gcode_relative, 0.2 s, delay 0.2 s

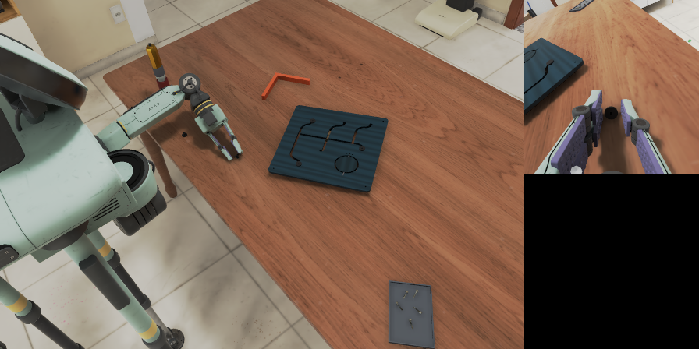R 572 182 23, 1 -84 -54, -93 18 -30, 24. Base. Camera 178 -700 1014, 31 57 -76, 80 -58 -11

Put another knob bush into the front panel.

G91 G1 X0.0 Y0.0 Z0.0 A0.0 B0.0 C0.0 S0.3
